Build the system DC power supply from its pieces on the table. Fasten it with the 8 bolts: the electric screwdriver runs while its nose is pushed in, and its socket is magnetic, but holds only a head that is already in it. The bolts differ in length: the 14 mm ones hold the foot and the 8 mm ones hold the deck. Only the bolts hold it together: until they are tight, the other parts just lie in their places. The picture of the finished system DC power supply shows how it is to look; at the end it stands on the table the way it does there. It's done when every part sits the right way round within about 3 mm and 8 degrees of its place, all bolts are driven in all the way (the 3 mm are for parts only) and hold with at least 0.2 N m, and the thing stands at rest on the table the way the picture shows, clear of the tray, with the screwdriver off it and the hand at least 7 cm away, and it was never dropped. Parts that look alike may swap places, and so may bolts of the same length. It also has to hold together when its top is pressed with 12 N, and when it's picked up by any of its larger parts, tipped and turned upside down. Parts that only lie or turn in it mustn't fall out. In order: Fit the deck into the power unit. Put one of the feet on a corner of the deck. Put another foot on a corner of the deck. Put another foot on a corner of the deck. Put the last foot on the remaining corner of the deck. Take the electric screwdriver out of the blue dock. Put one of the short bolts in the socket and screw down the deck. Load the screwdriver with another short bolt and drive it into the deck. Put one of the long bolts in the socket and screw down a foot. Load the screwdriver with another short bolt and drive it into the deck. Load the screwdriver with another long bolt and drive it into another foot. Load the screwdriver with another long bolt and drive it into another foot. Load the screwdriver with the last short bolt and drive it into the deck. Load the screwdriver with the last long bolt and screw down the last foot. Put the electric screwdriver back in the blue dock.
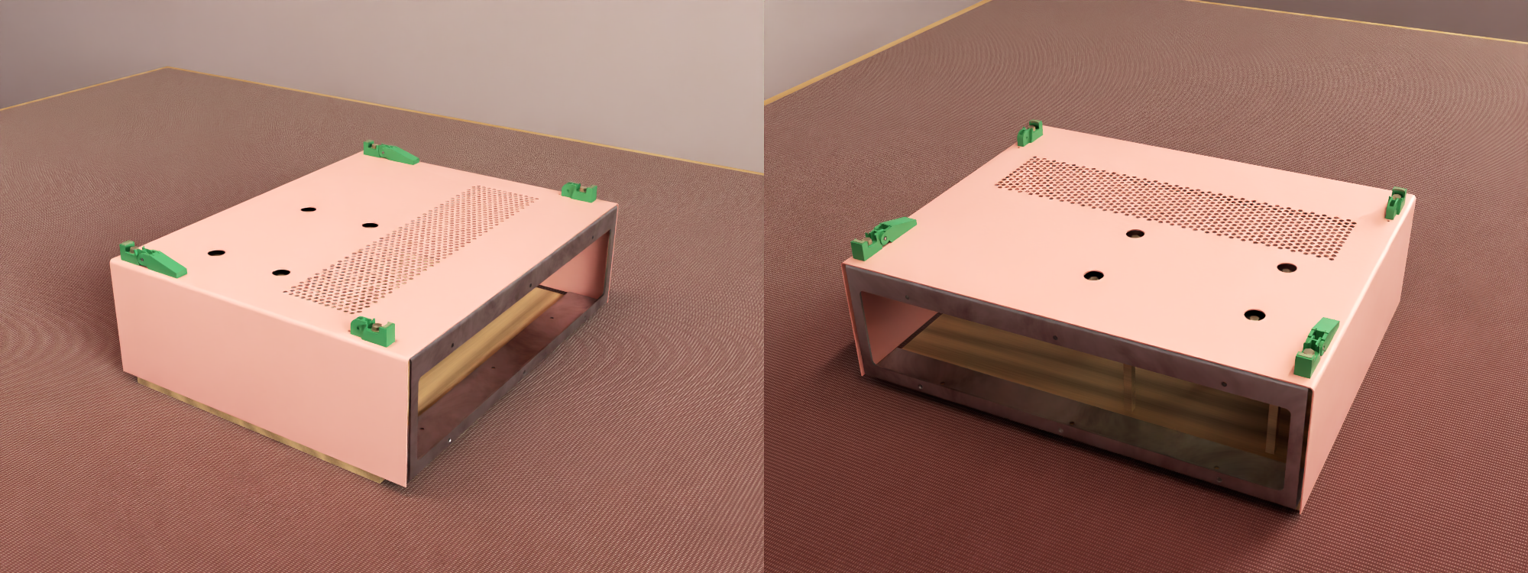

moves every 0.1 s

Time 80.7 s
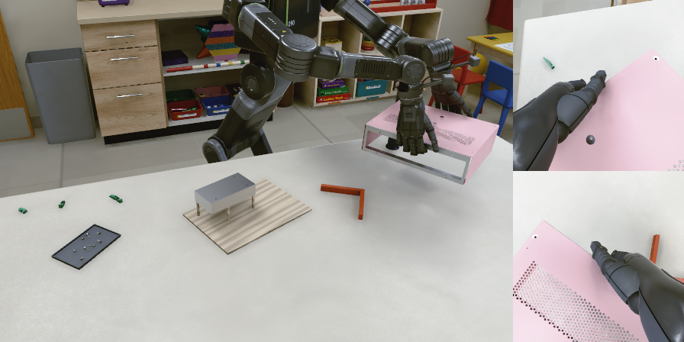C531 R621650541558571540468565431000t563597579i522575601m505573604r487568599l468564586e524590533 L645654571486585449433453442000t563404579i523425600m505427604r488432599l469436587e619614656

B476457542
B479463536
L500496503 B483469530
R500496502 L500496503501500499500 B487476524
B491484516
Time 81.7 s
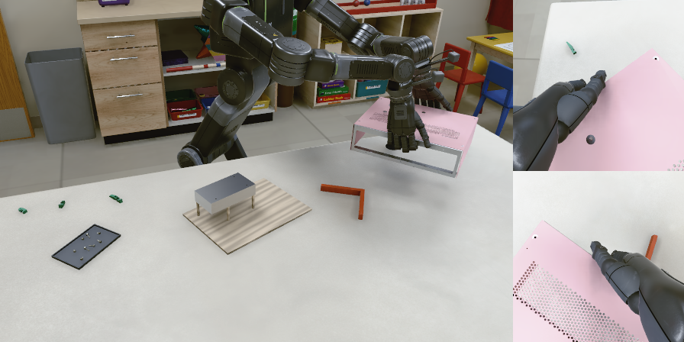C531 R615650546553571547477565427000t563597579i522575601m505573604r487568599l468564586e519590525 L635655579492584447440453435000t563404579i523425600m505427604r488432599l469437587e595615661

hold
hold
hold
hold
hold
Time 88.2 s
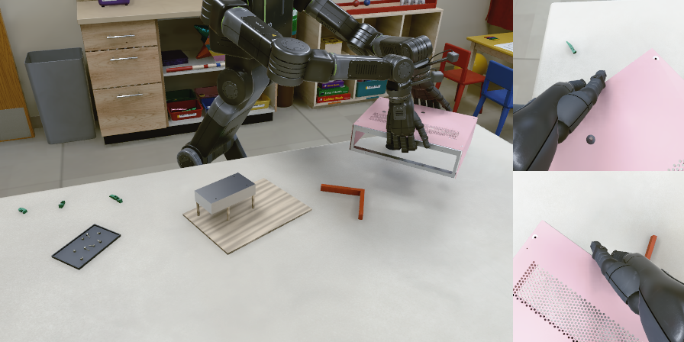C531 R614650546553571547477565428000t563597579i522575601m505573604r487568599l468564586e518590525 L634655578492584447440453435000t563404579i523425600m505427604r488432599l469437587e595615661

R482507491499502500500 L486506491501502498500
R484515491 L487515491502502498500
R491521495 L492522496
R497525499 L497525500
R500526502 L500525502501500500500
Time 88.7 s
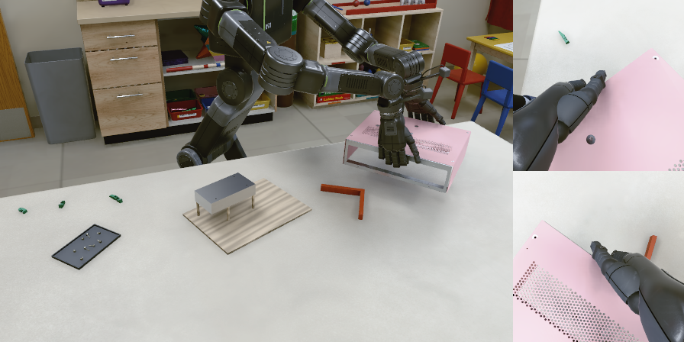C531 R610662542554570546477565428000t563597579i522575601m505573604r487568599l468564586e514595523 L630666574492585447438455436000t563404579i523425601m505427604r488432599l469437587e591619659

R500525503 L500524503
R499523503 L500522503
R497520502 L498519501
R497517501 L497516500
R498514501 L497513501
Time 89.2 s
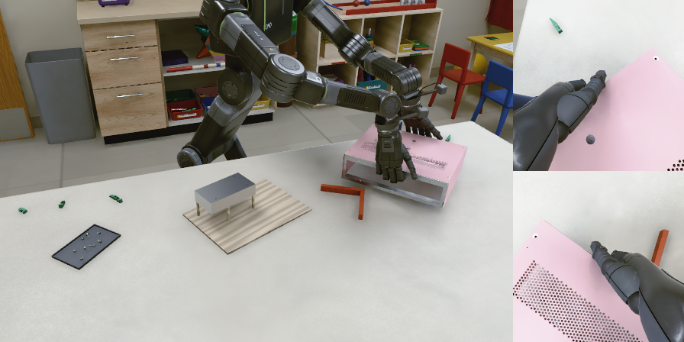C531 R610675543554570546476565428000t563597579i522575601m505573604r487568599l468564586e515601527 L630679574492584447438454436000t563404579i523425601m505427604r488432599l469437587e588622658

R499510501 L498509501
R499503502 L499502502
hold
hold
hold
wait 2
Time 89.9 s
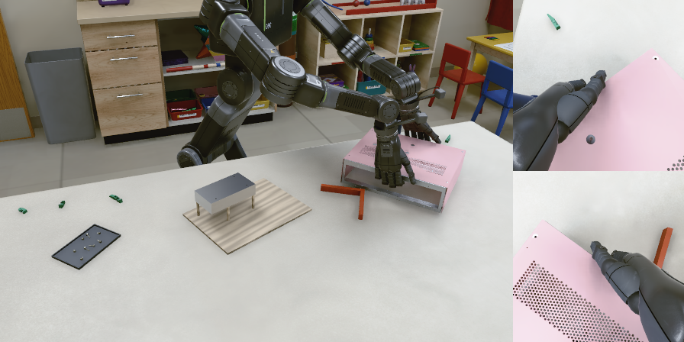C531 R610678543554570546477565428000t563597579i522575601m505573604r487568599l468564586e515603528 L630681574492584447438454436000t563404579i523425601m505427604r488432599l469437587e587623657

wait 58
L499496501
R499497501
R499498501 L499497502e502496497
R498498501 L499498502
R498498502 L499498502
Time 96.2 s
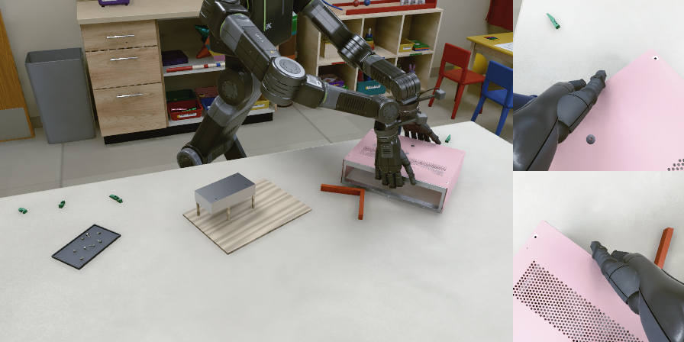C531 R610678543554570546477565428000t563597579i522575601m505573604r487568599l468564586e515603528 L630682574492584447438454436000t563404579i523425601m505427604r488432599l469437587e587623657

R498498501 L499497502
R498499501 L499497502
L499498502
R498498501 L499498502
hold
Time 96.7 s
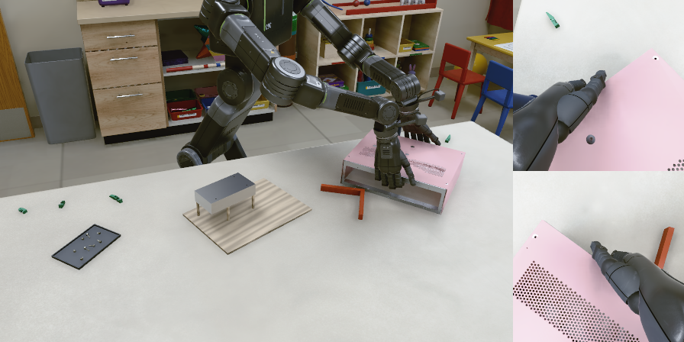C531 R610679543554570546477565428000t563597579i522575601m505573604r487568599l468564586e515604528 L630683575492584447438454436000t563404579i523425601m505427604r488432599l469437587e587623657

hold
R498497501
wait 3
R498498501 L499497502
R498500501 L499499502
R498501501 L499500502
R499501501 L499500502
R499501501
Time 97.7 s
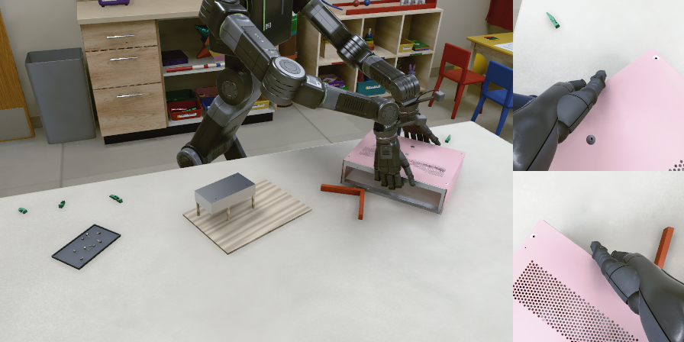C531 R609679543554571545476565428000t563597579i523574600m505573604r487568599l469563586e516604529 L630683575493585447438455436000t563404579i523426600m505427604r488432599l469437587e586623657

R499500501
hold
R500501502501501499500t501499500i500502502m500505504r500504504l500501503 L499497502
hold
L500497502
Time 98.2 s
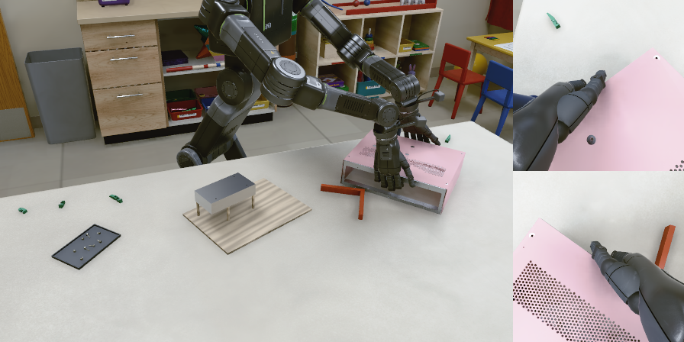C531 R610680543555570546476565428000t564596579i523575602m505577608r487571602l469564588e516605529 L630683575492585448438455436000t563404579i523426600m505427604r488432599l469437587e586623657

Rm500501501
hold
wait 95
Ri500503502m500503502r500503502l500503501 L499502500499500500500
Lt501500501i500500501m500499501r500499501l500499501
Rl500502501 L499501501i500497502m500495504r499496503l500498502
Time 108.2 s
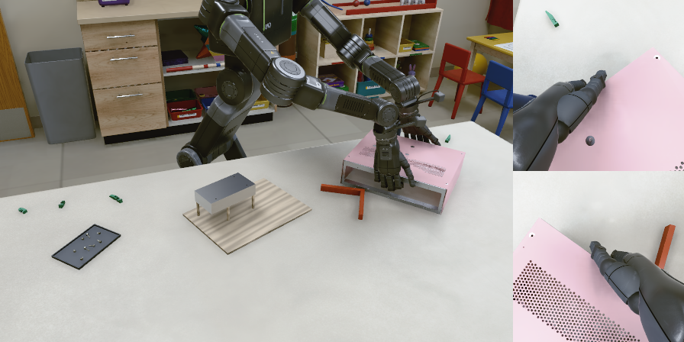C531 R610680543555570546476565428000t564596579i523578604m505581610r487575605l469566590e516604529 L630684575493584447438454436000t564404580i523426600m505427605r488431600l469437587e586624657

Rm500501500r500501500 L499500501i500495504m500492505r499493505l500496503
Lm500492505r499493504
hold
Ri501502501m500503501r500503501l500502501 Li500497501m500496502r500496502l499497502
R499499500 L499501501
